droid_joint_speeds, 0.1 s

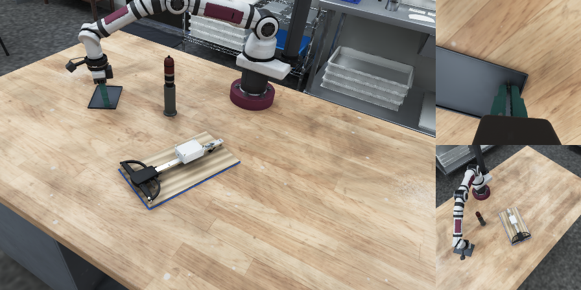R joints 48 70 49 -21 76 155, 360 -401 776, -3 4 -100, 70 71 0, 6. Camera 1030 378 1448, -68 -33 -66, -50 86 8

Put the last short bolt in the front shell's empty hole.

[-0.04, -0.37, 0.49, 0.23, -0.35, 0.03, 0.96]
